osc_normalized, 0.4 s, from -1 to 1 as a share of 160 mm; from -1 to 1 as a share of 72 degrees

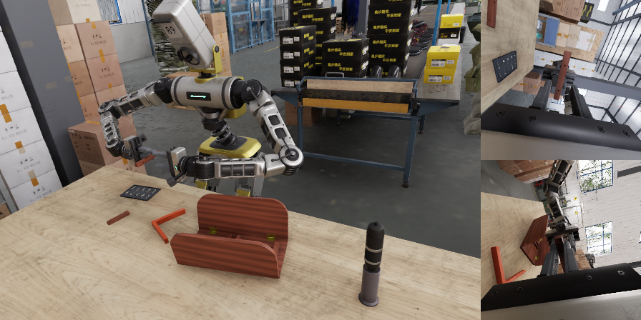R 350 -64 990, 2 100 0, 0 0 100, 12. L 380 -12 990, -2 -100 0, 0 0 100, 36. Base. Camera 1121 797 1462, -76 -48 -43, -49 87 -10

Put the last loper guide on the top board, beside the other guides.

[0.000, 0.000, 0.000, 0.000, 0.000, 0.000, 1.00, 0.001, -0.171, -0.006, 0.000, 0.000, 0.000, 0.34, 0.000, 0.000, 0.000]
